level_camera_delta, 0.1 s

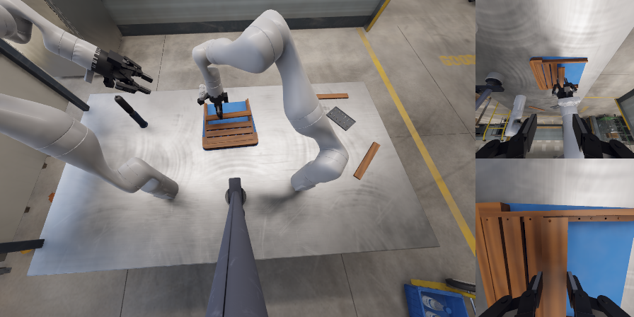R -94 717 542, 7 99 -11, -10 12 99, 34. L -352 459 484, 71 71 4, -6 0 100, 53. Camera 800, 0 93 36, 100 0 0

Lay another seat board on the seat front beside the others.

R498506501500500501489 L500500500500500500500
